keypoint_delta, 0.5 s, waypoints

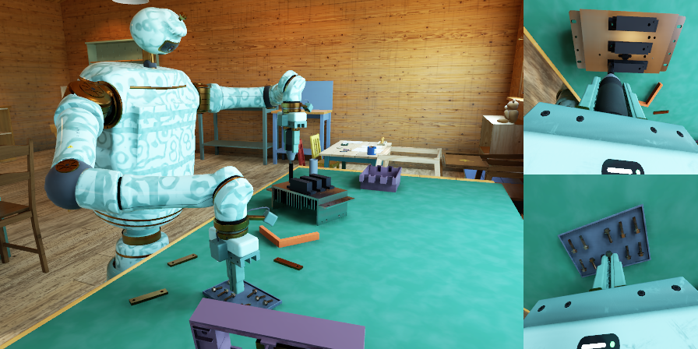R -58 407 717, 4 100 6, 63 2 -78, 4. L 97 216 1279, 0 100 -1, 48 -1 -88, 37. Base. Camera 445, 0 23 97, 100 1 0

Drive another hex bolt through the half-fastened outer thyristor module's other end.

R491474530558467581556470592 L486450455499499510501499487 B500500500
